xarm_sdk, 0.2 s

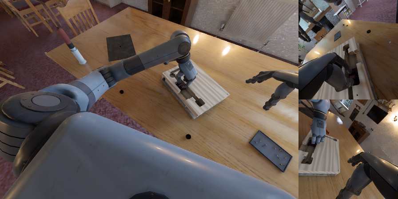R 453 -300 194, -1 0 -100, 94 34 -1, 96, tips 17 -13 122, 29 106 123, 6 107 125, -18 107 121. L 499 -24 67, 7 8 -99, 31 95 9, 5, tips 17 -31 124, 25 -62 125, 6 -44 75, -13 -40 67. Base. Head 21 62. Camera 110 23 528, 44 17 -88, 36 -93 0
right.set_servo_cartesian([453.0, -300.1, 193.8, -179.7, -0.4, 110.0])
right.set_gripper_position(850)
right.move_thumb(16.9, -12.7, 121.9)
right.move_index(29.1, 106.0, 123.5)
right.move_middle(5.6, 107.0, 124.6)
right.move_ring(-18.0, 106.9, 121.0)
left.set_servo_cartesian([499.3, -24.2, 66.9, 174.6, 2.3, 161.5])
left.set_gripper_position(47)
left.move_thumb(16.9, -30.9, 123.5)
left.move_index(24.8, -61.7, 124.7)
left.move_middle(5.6, -43.7, 74.7)
left.move_ring(-13.1, -40.4, 66.6)
base.move(0.0, 0.0, 0.0)
head.move(21.0, 62.2)

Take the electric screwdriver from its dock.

right.set_servo_cartesian([453.0, -300.1, 193.9, -179.6, -0.4, 110.0])
right.move_thumb(16.8, -12.6, 122.0)
right.move_index(29.1, 105.9, 123.5)
right.move_middle(5.6, 106.9, 124.6)
right.move_ring(-18.0, 106.8, 121.1)
left.set_servo_cartesian([498.5, -24.6, 78.7, 174.6, 2.3, 161.4])
left.set_gripper_position(65)
left.move_thumb(17.0, -29.8, 123.0)
left.move_index(25.5, -63.6, 124.5)
left.move_middle(5.6, -43.8, 74.1)
left.move_ring(-13.2, -40.4, 66.8)
